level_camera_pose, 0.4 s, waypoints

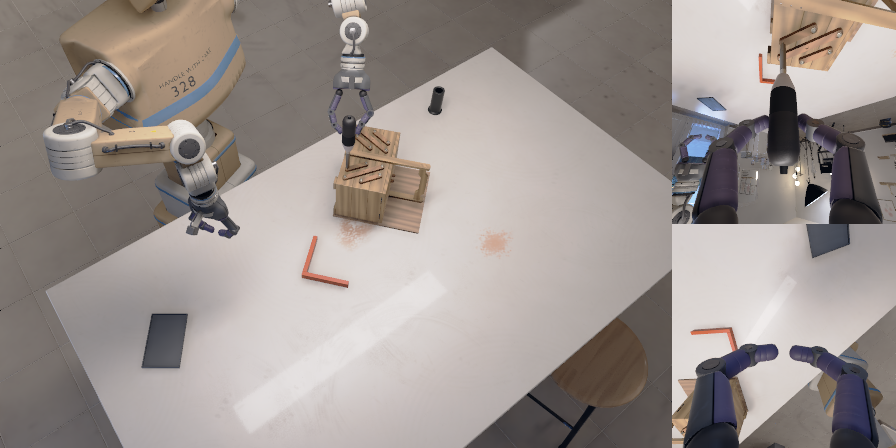R -280 1126 709, 0 100 0, -94 0 34, 11, tips 0 -14 130, 0 13 130. L 39 1049 976, -4 80 -60, 100 2 -4, 28, tips 0 22 145, 0 -23 146. Base. Camera 2135, 0 84 55, 100 0 0
R430781427500600500406500534011t500500500i500500500 L510762494496580440600502496028t500500500i500500500 B500500500

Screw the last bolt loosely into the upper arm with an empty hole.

L510763494496580440600502496013t500473488i500541478
